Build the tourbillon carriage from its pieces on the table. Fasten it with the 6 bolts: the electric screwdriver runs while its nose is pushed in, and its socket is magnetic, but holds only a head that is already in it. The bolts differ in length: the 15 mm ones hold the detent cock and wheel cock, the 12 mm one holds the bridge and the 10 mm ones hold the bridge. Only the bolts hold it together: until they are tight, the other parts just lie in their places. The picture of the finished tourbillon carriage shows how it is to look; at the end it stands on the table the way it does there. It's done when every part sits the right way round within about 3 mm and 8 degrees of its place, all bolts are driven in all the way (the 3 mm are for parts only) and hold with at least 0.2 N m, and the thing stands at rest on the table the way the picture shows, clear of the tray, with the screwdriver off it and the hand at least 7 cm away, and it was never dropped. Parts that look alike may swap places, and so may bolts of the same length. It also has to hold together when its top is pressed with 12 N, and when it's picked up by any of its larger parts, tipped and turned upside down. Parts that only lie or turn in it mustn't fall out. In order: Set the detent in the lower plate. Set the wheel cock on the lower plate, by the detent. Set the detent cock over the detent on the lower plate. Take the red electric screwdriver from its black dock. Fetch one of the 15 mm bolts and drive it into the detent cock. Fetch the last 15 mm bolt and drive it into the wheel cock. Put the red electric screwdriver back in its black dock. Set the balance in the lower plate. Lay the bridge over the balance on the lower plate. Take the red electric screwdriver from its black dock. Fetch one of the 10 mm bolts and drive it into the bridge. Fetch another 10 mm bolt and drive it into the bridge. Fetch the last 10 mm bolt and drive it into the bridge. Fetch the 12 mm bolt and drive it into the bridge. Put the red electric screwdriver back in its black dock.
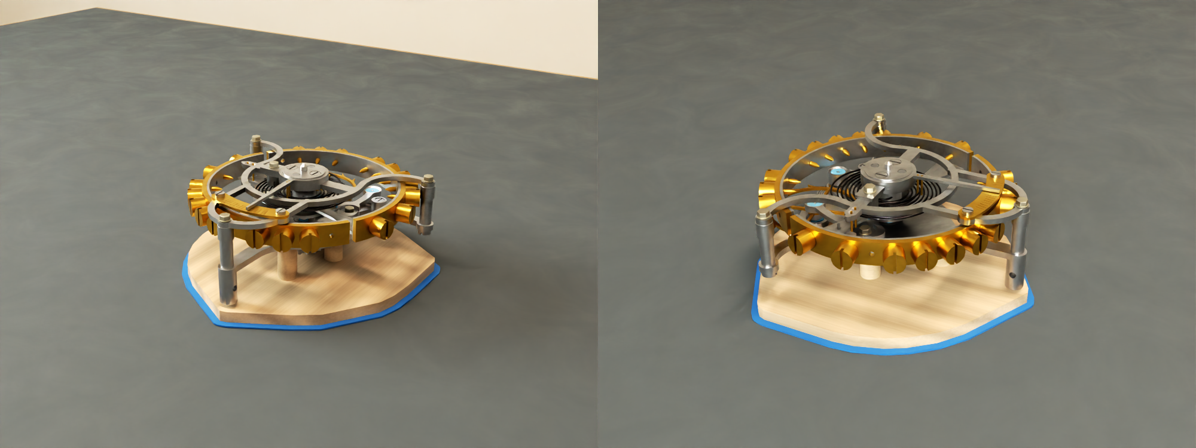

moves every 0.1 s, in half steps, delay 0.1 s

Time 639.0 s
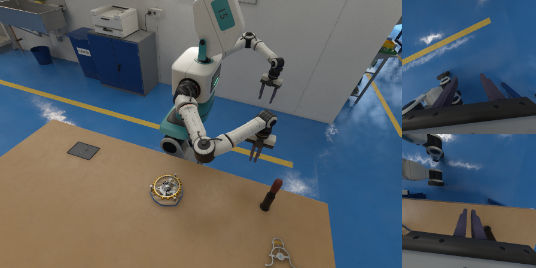C544 R582705423501600500593499463012e516655390 L626701553500600501583500444068e592626619

L505502496 B552500500
B556500500
R500500500 B554500500
B547500500
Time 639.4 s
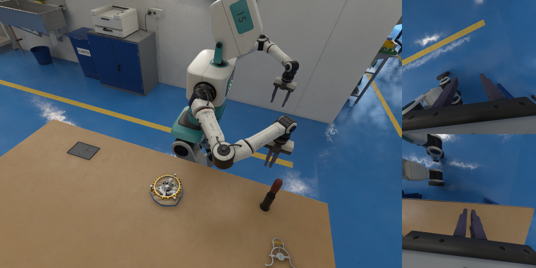C544 R605706415500600500592500462012e542655382 L651701545500600501582500443068e619626610

B536500500
B521500500
B507500500
hold
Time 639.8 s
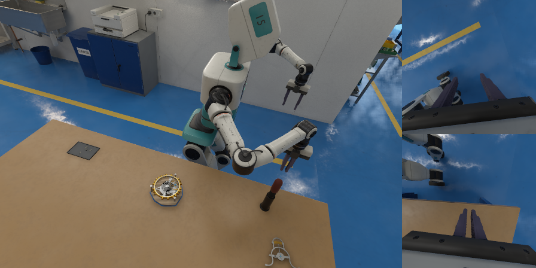C544 R619706411499600500592501462012e553655378 L664702541500600501582501443068e629626607

hold
hold
hold
hold
